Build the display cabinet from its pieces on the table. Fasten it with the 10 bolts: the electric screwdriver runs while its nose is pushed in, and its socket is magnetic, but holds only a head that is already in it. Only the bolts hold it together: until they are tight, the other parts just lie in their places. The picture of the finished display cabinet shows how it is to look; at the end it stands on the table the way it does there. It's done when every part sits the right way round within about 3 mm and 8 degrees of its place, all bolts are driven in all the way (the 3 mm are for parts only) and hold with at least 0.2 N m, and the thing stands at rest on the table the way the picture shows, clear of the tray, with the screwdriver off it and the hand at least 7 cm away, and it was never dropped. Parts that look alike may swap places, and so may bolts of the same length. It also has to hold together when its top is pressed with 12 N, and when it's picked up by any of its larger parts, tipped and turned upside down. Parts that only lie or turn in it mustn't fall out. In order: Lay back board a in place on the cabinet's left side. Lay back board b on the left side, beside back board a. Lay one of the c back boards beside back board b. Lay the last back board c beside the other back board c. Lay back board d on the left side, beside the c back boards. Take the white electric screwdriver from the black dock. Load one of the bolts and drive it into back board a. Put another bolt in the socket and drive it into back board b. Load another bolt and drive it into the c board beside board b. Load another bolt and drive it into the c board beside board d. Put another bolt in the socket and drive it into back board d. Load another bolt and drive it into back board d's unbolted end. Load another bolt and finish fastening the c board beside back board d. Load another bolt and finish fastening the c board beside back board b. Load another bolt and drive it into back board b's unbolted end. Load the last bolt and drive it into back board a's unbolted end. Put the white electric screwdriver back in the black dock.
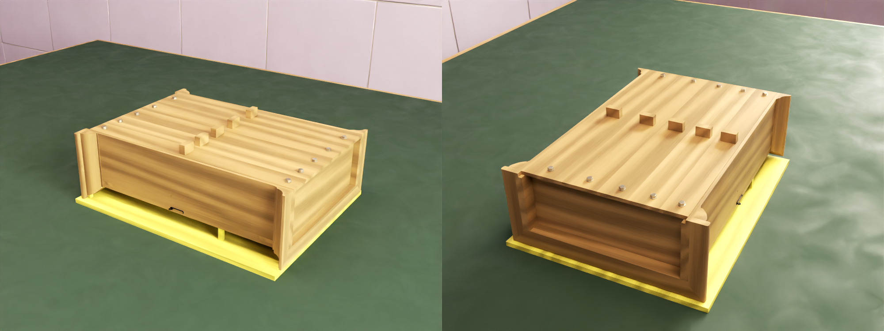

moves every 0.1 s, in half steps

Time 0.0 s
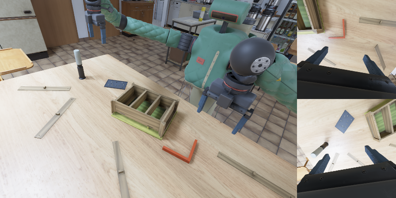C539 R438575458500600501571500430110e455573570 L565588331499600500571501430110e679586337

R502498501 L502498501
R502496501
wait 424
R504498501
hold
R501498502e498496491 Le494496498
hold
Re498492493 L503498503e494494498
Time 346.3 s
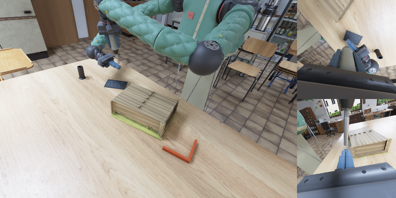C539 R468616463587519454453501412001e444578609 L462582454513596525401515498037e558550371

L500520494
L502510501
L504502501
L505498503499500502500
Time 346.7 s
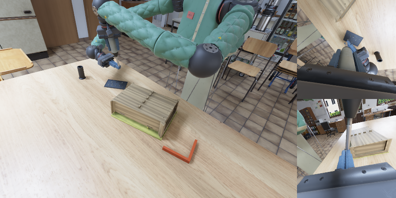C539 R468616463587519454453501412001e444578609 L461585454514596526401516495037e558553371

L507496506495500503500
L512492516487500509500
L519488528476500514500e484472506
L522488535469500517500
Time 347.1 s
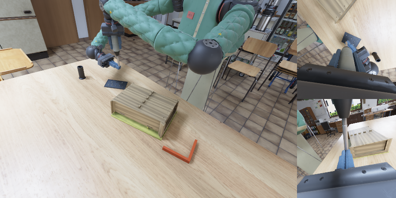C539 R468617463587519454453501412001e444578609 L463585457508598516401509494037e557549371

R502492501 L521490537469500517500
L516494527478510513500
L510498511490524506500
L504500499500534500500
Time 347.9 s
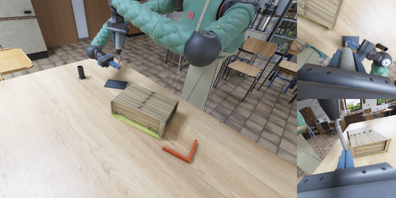C539 R468616463587519454453501412001e444577609 L466584462499600500404499529037e553543373

R504496501 L502498499500536500500
L504498499499536502500
L504500499499536502500
L504498499500536500500
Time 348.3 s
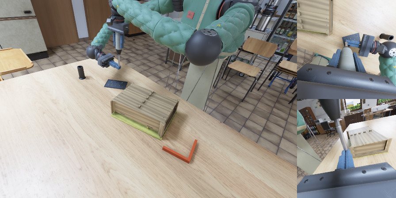C539 R468617463587519454453501412001e444577609 L466584462499600500416499555037e554542373

L504498499500536500500
L504498499500536500500
L502498499500536500500
L502498499500536500500
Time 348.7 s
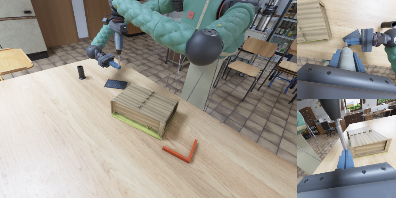C539 R468617463587519454453501412001e444577609 L466584462499600500437499578037e554542372

L504498501498536499500
L504498501498536501500
R502494501 L504498501500536500500e496498501
Re497504489 L502500499500526500500
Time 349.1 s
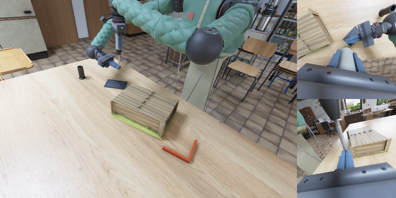C539 R468617463587519454453501412001e444578609 L466584462499600500460499592037e554541372

L502500499500512500500
R502490499498500499500 L502498499
R504496499
hold
R502494501
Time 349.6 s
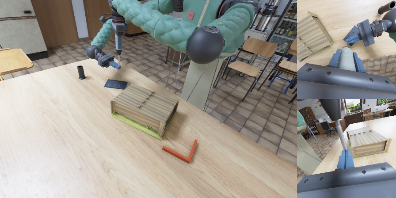C539 R468616463587519454453500412001e443577609 L466584462499600500463499593037e554540372

hold
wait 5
L504496499
L504490499
L504490499
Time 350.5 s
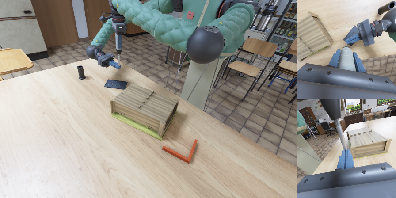C539 R468616463587519454453500412001e443577609 L466583462499600500463499593037e554539372

hold
hold
hold
hold
hold
hold
hold
hold
L504494501
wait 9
L502498501
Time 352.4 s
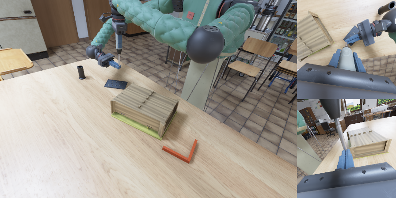C539 R468616463587519454453500412001e444577609 L466583462499600500463499593037e554539372

hold
L504494501
L502490494505496497500
L492492477519490491500
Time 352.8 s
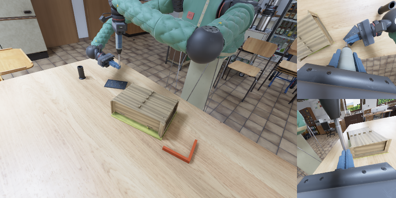C539 R468616463587519454453500412001e444577609 L466583462500600502461499592037e554540372

L486498461531484483500
L485504455535482478500
L487508463530486481500
L494506484515492490500
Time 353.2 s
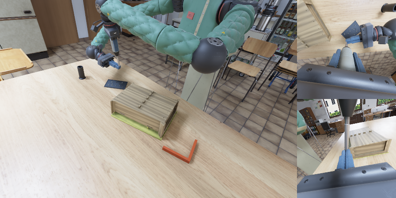C539 R468616463587519454453500412001e444577609 L462585454512596526450484585037e559548370

R503498503 L502500501
L506496510495500503500
L510494517488500507500
L514492524478500513500
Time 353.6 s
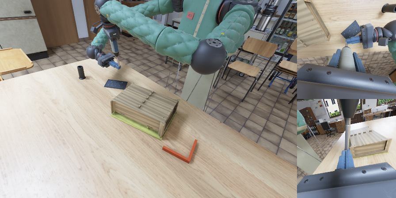C539 R468617464587519454453500412001e444577609 L463585455511597523449486585037e559548370

L519492530473500516500
L520494532471500517500
L518496527474494514500
R502492499 L509498513486480507500
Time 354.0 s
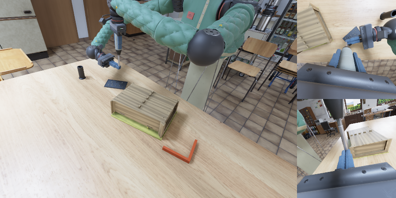C539 R468617463587519454453500412001e444577609 L466584462499600501448499586037e555541372

L503500503498468501500
L502500499500464500500
L504498499500464500500e495504505
L504496501502464501500
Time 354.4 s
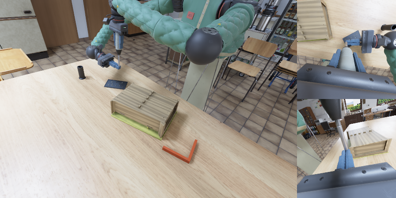C539 R468617463587519454453500412001e444577609 L466584462499600499428500570037e554540372

L504498501502462501500
L504500501500462500500
L504500501500464500500
L502500501500464500500
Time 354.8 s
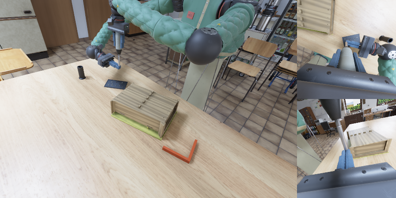C539 R468616463587519454453500412001e444577609 L466584462499600499412500547037e554541373

L502500501502462501500
L502500501502464501500
L504500499502464501500e497506503
L504500499500462500500
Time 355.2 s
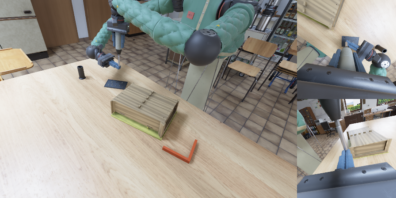C539 R468616463587519454453500412001e444577609 L466584462499600499402499521037e554542373

L502498499500462500500
L502498499500464500500
L502500499500464500500
L504500499500464500500
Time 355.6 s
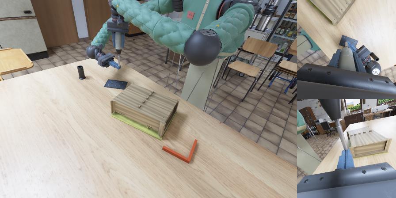C539 R468616463587519454453500412001e444577609 L466584462500600499400499493037e553542373

L504500499502470501500
L504500499502482501500
hold
hold
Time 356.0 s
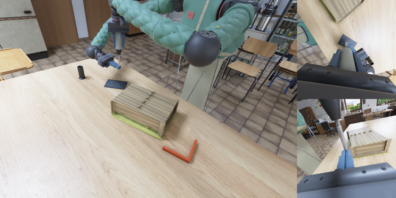C539 R468616463587519454453500412001e444577609 L466584462499600499402499479037e553543373

hold
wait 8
L502494501
L502492501
hold
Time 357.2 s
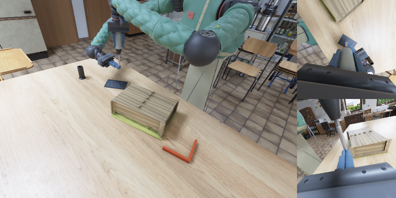C539 R468616463587519454453500412001e444577609 L466583463500600499402499479037e553543373

L504494499
hold
hold
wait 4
L502492499
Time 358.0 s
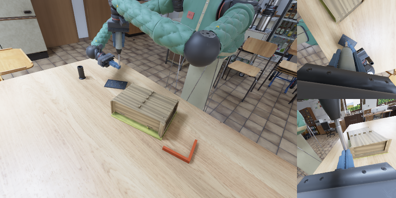C539 R468616463587519454453500412001e444577609 L466583462500600499402500479037e553543373

hold
hold
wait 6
L504492501500502500500
L504486499500510500500
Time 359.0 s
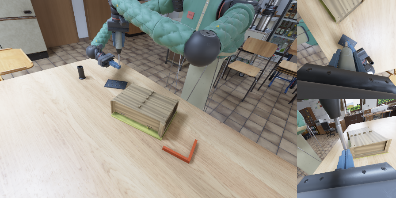C539 R468616463587519454453500412001e444577609 L466583462500600499402500480037e553543373

L504480499500522500500
L504478499500540500500
L504480501500554500500e495488503
R502498499 L504482499500560500500
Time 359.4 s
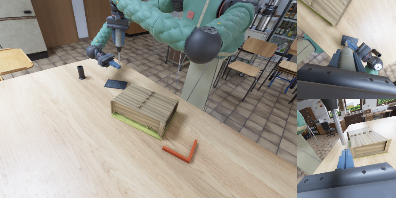C539 R468616463587519454453500412001e444577609 L466579462500600499401500514037e553540373

L504482499500560500500
L502484499500550500500
L502484499499536502500
L504488499499520502500
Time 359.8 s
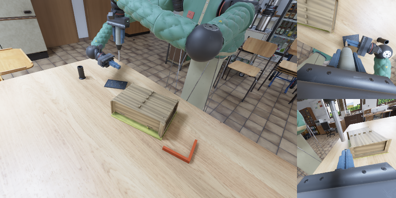C539 R468616463587519454453500412001e444577609 L466577462499600499411499546037e553538373

L504492499500506500500
hold
hold
hold
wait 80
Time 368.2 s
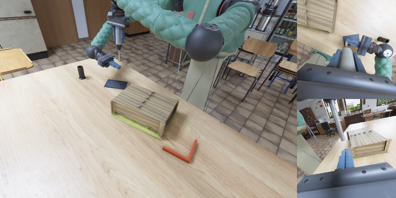C539 R468616463587519454453500412001e444577609 L467577462499600499412500547037e553538372

L501496496504494499500
L497500489512478493500
L491504479518462488500
L487510472521450483500e509532496
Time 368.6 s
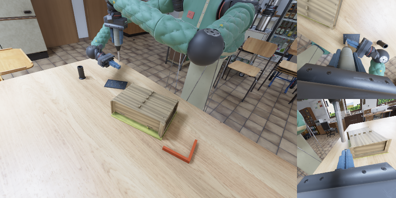C539 R468616463587519454453500412001e444577609 L465578459505599509404502528037e555541372

L487516470522446479500
L491518473520450478500
L495518480515462481500
R504498501 L501516490509480490500
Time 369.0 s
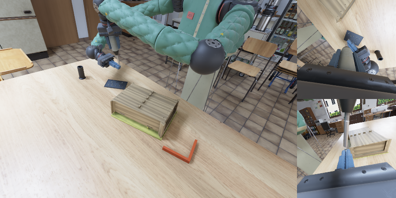C539 R467616463587519454453500412001e444577609 L462583454514596525401515498037e558548370

R504496501 L502510499
L502506501
L504502501498500501500
L507498506495500503500
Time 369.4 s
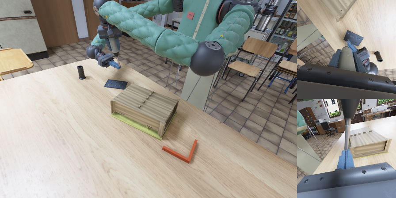C539 R468616463587519454453500412001e444577609 L462585454514596526401516495037e559550370

L509494513490500506500
L514492524480500511500
L518492532471500517500e478468511
L518492534468500518500
